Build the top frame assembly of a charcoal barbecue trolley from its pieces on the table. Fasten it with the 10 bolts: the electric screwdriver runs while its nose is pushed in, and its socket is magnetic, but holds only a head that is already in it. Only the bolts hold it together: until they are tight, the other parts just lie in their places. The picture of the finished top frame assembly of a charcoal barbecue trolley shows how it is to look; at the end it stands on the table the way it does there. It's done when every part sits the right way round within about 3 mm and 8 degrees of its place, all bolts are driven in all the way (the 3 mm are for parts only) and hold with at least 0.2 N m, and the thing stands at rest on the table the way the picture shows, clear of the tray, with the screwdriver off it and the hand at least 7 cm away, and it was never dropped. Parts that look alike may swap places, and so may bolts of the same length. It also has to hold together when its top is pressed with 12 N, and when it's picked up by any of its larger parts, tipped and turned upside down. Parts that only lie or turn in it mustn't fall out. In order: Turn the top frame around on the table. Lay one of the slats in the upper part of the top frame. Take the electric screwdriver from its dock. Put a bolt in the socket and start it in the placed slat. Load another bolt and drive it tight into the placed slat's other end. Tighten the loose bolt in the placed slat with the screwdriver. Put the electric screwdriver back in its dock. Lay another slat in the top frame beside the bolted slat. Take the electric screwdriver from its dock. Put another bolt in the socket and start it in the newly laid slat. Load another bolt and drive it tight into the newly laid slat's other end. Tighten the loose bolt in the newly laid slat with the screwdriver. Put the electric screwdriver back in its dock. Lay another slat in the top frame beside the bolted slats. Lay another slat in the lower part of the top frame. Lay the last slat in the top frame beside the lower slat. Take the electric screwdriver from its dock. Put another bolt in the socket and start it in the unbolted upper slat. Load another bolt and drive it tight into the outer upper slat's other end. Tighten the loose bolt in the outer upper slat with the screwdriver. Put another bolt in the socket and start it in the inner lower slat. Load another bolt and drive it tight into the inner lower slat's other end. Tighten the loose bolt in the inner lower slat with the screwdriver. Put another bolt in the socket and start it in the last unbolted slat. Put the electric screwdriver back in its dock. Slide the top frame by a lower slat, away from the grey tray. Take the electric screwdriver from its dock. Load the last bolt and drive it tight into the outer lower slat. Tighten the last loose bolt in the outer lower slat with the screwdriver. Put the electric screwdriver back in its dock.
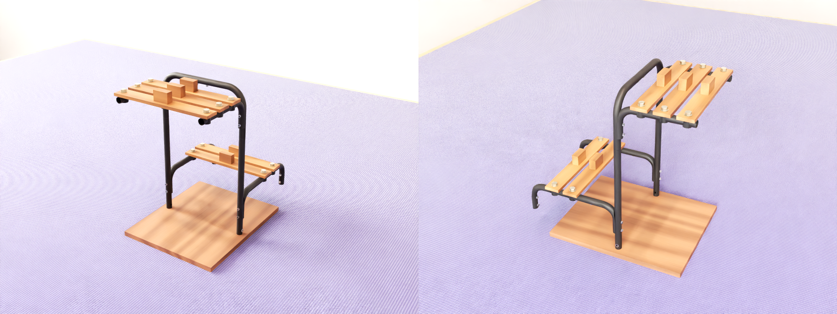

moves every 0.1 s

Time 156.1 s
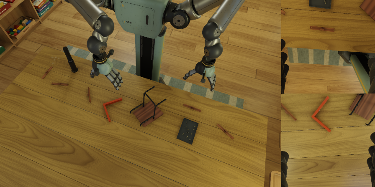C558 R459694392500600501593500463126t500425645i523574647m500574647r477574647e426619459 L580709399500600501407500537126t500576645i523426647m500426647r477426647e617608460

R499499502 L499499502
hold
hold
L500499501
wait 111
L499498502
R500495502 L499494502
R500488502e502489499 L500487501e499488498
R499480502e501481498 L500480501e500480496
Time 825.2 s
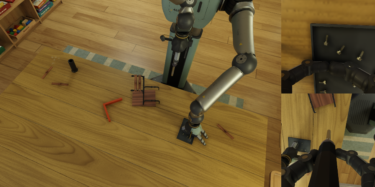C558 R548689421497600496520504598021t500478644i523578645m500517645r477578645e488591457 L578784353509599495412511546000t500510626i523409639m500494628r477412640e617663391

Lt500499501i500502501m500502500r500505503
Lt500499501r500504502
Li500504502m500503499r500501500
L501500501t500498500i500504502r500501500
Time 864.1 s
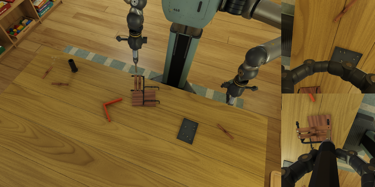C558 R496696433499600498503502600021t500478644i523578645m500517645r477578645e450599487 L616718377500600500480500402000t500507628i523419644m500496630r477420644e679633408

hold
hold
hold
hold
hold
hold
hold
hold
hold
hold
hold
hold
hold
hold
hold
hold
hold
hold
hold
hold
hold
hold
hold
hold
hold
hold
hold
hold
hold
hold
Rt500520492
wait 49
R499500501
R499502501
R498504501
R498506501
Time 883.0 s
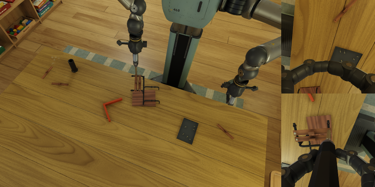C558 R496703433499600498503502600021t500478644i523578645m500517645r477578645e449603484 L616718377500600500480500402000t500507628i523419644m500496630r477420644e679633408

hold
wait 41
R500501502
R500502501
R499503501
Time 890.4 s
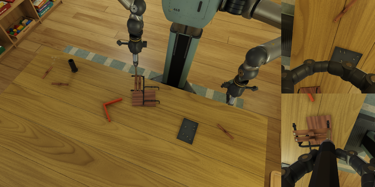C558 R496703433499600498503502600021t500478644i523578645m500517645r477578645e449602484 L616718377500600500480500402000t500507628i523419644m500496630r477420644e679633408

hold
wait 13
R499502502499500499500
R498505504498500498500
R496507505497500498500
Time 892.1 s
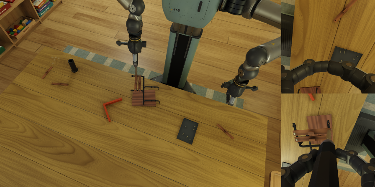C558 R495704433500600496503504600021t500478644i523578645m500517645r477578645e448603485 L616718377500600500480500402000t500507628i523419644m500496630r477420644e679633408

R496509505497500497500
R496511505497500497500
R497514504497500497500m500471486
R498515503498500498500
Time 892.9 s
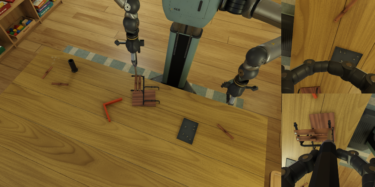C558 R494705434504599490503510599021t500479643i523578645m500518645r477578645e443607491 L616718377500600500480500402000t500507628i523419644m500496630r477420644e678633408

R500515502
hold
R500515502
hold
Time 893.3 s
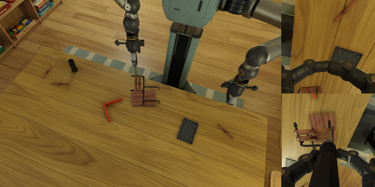C558 R494705435504599490503510599021t500479643i523578645m500518645r477578645e443607491 L616718377500600500480500402000t500507628i523419644m500496630r477420644e678633408

hold
hold
hold
hold
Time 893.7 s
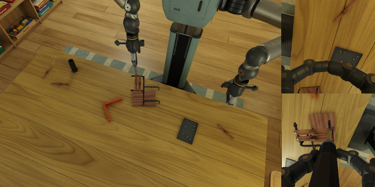C558 R494705435504599490503510599021t500479643i523578645m500518645r477578645e443607491 L616718377500600500480500402000t500507628i523419644m500496630r477420644e679633408

hold
hold
hold
hold
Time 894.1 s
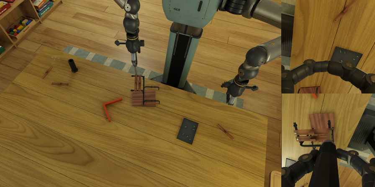C558 R494706435504599490503510599021t500479643i523578645m500518645r477578645e443607491 L616718377500600500480500402000t500507628i523419644m500496630r477420644e679633408

hold
hold
hold
hold
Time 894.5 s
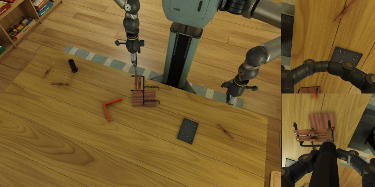C558 R494706435504599490503510599021t500479644i523578645m500518645r477578645e443607491 L616718377500600500480500402000t500507628i523419644m500496630r477420644e679633408

hold
hold
hold
hold
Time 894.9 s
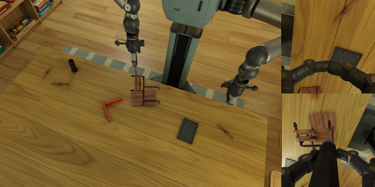C558 R494706435504599490503510599021t500479644i523578645m500518645r477578645e443607491 L616718377500600500480500402000t500507628i523419644m500496630r477420644e679633408

hold
hold
hold
hold
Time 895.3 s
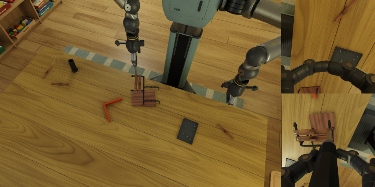C558 R494706435504599490503510599021t500479644i523578645m500518645r477578645e443607491 L616718377500600500480500402000t500507628i523419644m500496630r477420644e679633408

hold
hold
hold
hold
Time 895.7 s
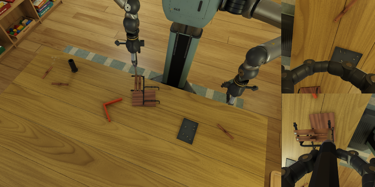C558 R494706435504599490503510599021t500479644i523578645m500518645r477578645e443607491 L616718377500600500480500402000t500507628i523419644m500496630r477420644e679633408

hold
hold
hold
hold
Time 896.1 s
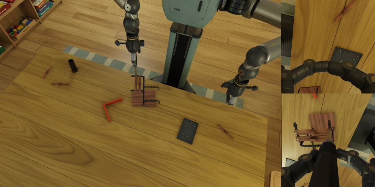C558 R494706435504599490503510599021t500479644i523578645m500518645r477578645e443607491 L616718377500600500480500402000t500507628i523419644m500496630r477420644e679633408

hold
hold
hold
hold
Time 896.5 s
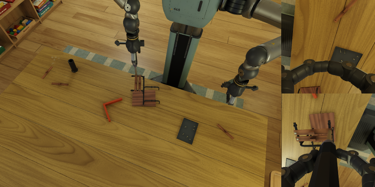C558 R494706435504599490503510599021t500479644i523578645m500518645r477578645e443607491 L616718377500600500480500402000t500507628i523419644m500496630r477420644e679633408

hold
hold
hold
hold
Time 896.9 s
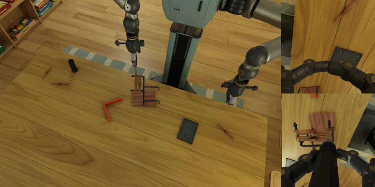C558 R494706435504599490503510599021t500479644i523578645m500518645r477578645e443607491 L616718377500600500480500402000t500507628i523419644m500496630r477420644e679633408

hold
hold
hold
hold
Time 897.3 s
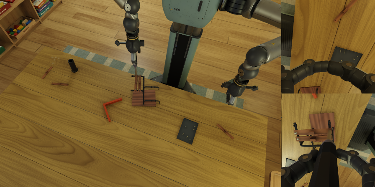C558 R494706435504599490503510599021t500479644i523578645m500518645r477578645e443607491 L616718377500600500480500402000t500507628i523419644m500496630r477420644e679633408

hold
hold
hold
hold
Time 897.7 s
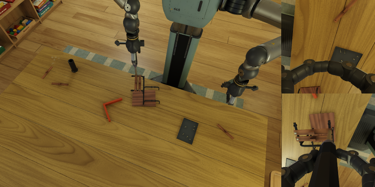C558 R494706435504599490503510599021t500479644i523578645m500518645r477578645e443607491 L616718377500600500480500402000t500507628i523419644m500496630r477420644e679633408

hold
hold
hold
hold
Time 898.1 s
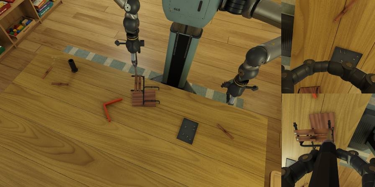C558 R494706435504599490503510599021t500479644i523578645m500518645r477578645e443607491 L616718377500600500480500402000t500507628i523419644m500496630r477420644e679633408

hold
hold
hold
R499512502
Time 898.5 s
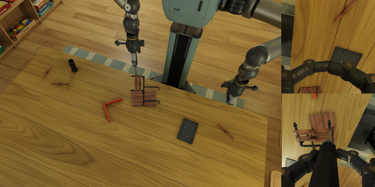C558 R494706435504599490503510599021t500479644i523578645m500518645r477578645e443607491 L616718377500600500480500402000t500507628i523419644m500496630r477420644e679633408

R499508503
R499504503
R499499503
R501496503501500501500
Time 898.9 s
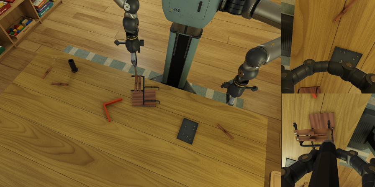C558 R494705435505599490503510599021t500479644i523578645m500518645r477578645e443607492 L616718377500600500480500402000t500507628i523419644m500496630r477420644e679633408

R506497502501500506500
R512500500501501510500
R515500499502501511500
R515501499503500512500e534483461
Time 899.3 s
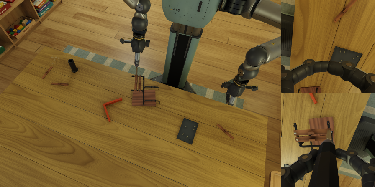C558 R498704434491599492503508600021t500478644i523578645m500517645r477578645e450602482 L616718377500600500480500402000t500507628i523419644m500496630r477420644e679633408

R514502499502500512500
R514502500502500512500
R514503500502501511500
R514504499502501511500e542493466
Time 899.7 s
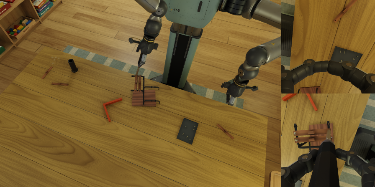C558 R504705433474596495502506600021t500478644i523578645m500517645r477578645e466596467 L616718377500600500480500402000t500507628i523419644m500496630r477420644e679633408

R513505499502500511500e548490470
R513506500502500511500e552490474
R513506500502501511500
R510504500502501510500e545498483
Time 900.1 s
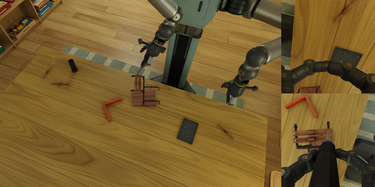C558 R510707433458591498502503600021t500478644i523578645m500517645r477578645e487592456 L616718377500600500480500402000t500507628i523419644m500496630r477420644e679632408

R505502501e531494493
R501498501501500501500
R500493502e504494504
R500488501500500499500
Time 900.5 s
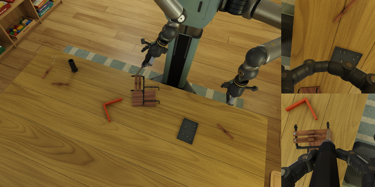C558 R511706433455589499502502600021t500478644i523578645m500517645r477578645e496590455 L615718377500600500480500402000t500507628i523419644m500496630r477420644e679633408

R499482497500500498500
R495479491500500495500
R488479482500500490500
R480481473500500486500
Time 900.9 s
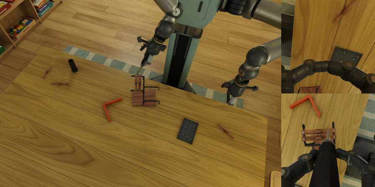C558 R508697426464593499502501600021t500478644i523578645m500517645r477578645e488586462 L616718377500600500480500402000t500507628i523419644m500496630r477420644e679633408

R475485466499500483500
R473491463499499481500
R475496466499499482500
R479499469499500484500
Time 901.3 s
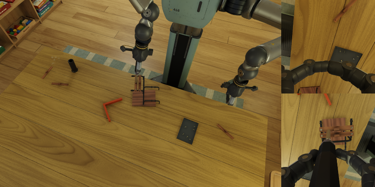C558 R498695411491600499502501600021t500478644i523578645m500517645r477578645e470591470 L615718377500600500480500402000t500507628i523419644m500496630r477420644e679633408

R486502479499500489500e481519500
R492503489499500494500
R497503497e492512496
R499502501
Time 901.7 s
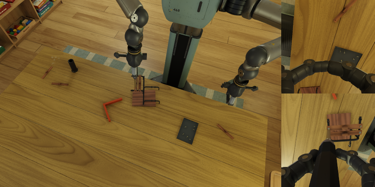C558 R495696406499600499502501600021t500478644i523578645m500517645r477578645e463597470 L616718377500600500480500402000t500507628i523419644m500496630r477420644e679633408

hold
R500500502
hold
hold
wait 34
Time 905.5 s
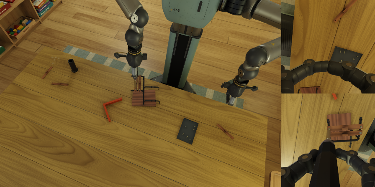C558 R495697406499600498502502600021t500478644i523578645m500517645r477578645e463598470 L616718377500600500480500402000t500507628i523419644m500496630r477420644e679633408

R500498502500503500500
R500498502500507500500
R500499501499513500500
R500498501499519500500
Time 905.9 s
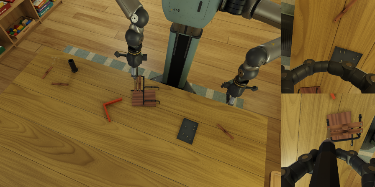C558 R495697406499600498513502599021t500478644i523578645m500517645r477578645e462598469 L616718377500600500480500402000t500507628i523419644m500496630r477420644e679633408

R500498502500523500500
R500498502500524500500
R500498502499522500500
R500499502499518500500
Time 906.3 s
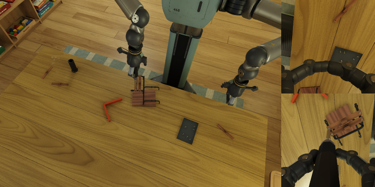C558 R495697406498600498546503589021t500478644i523578645m500517645r477578645e461600469 L616718377500600500480500402000t500507628i523419644m500496630r477420644e679633408

R500500502500511500500
R500500502500505500500
hold
hold
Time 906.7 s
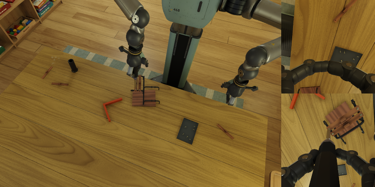C558 R495697406498600498555503584021t500478644i523578645m500517645r477578645e461601469 L616718377500600500480500402000t500507628i523419644m500496630r477420644e679633408

hold
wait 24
R500501501m500471485
R500505502
R499508502
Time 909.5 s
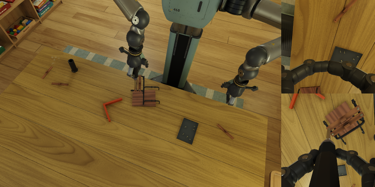C558 R495699406498600498554503584021t500478644i523578645m500517645r477578645e461602468 L616718377500600500480500402000t500507628i523419644m500496630r477420644e679633408

R499509502
R499507502
R499503502
R500501502
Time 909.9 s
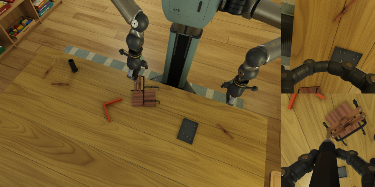C558 R495702406498600498554503584021t500478644i523578645m500517645r477578645e460604467 L616718377500600500480500402000t500507628i523419644m500496630r477420644e679633408

R500501502
hold
R500500501
hold
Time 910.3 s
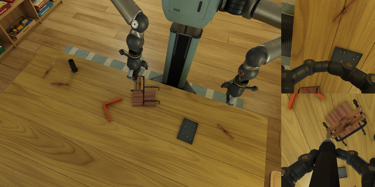C558 R495703406498600498554503584021t500478644i523578645m500517645r477578645e460604467 L616718377500600500480500402000t500507628i523419644m500496630r477420644e679633408

hold
hold
hold
hold
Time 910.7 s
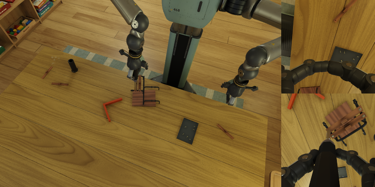C558 R495703406498600498554503584021t500478644i523578645m500517645r477578645e460604467 L616718377500600500480500402000t500507628i523419644m500496630r477420644e679633408

hold
hold
hold
hold
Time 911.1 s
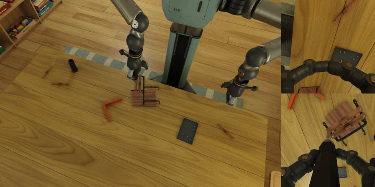C558 R495703406498600498554503584021t500478644i523578645m500517645r477578645e460604467 L616718377500600500480500402000t500507628i523419644m500496630r477420644e679633408

hold
hold
hold
hold
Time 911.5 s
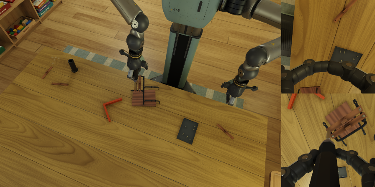C558 R495703406498600498554503584021t500478644i523578645m500517645r477578645e460604467 L616718377500600500480500402000t500507628i523419644m500496630r477420644e679633408

hold
hold
hold
hold
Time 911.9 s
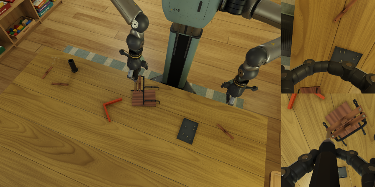C558 R495703406498600498554503584021t500478644i523578645m500517645r477578645e460604467 L616718377500600500480500402000t500507628i523419644m500496630r477420644e679633408

hold
hold
hold
hold
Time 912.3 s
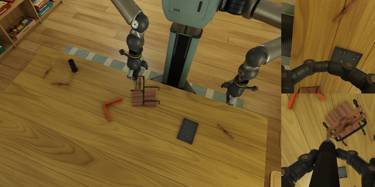C558 R495703406498600498554503584021t500478644i523578645m500517645r477578645e460604467 L616718377500600500480500402000t500507628i523419644m500496630r477420644e679633408

hold
hold
hold
hold
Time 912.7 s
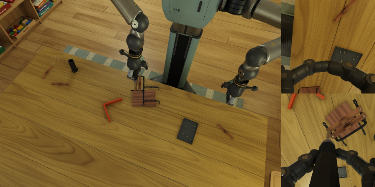C558 R495703406498600498554503584021t500478644i523578645m500517645r477578645e460604467 L616718377500600500480500402000t500507628i523419644m500496630r477420644e679633408

hold
hold
hold
hold
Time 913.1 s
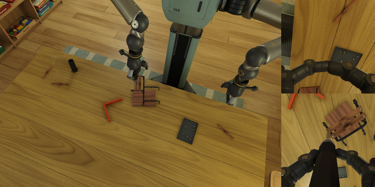C558 R495703406498600498554503584021t500478644i523578645m500517645r477578645e460604467 L616718377500600500480500402000t500507628i523419644m500496630r477420644e679633408

hold
R499500502500498500500
R499500502500492500500
R500500501500486500500
